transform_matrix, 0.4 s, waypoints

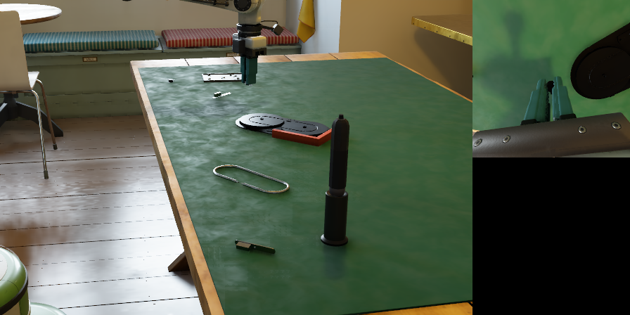R 739 318 98, 0 0 -100, 42 -91 0, 11. Base. Camera 320 -1609 578, 18 92 -34, 98 -19 0
matrix: 0.908 0.420 -0.004 0.739 0.420 -0.908 0.001 0.318 -0.004 -0.003 -1.000 0.098; gripper: 0.011
base: 0.000 0.000 0.000

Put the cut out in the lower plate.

matrix: 0.761 0.649 0.000 0.810 0.649 -0.761 0.002 0.227 0.001 -0.001 -1.000 0.069; gripper: 0.000
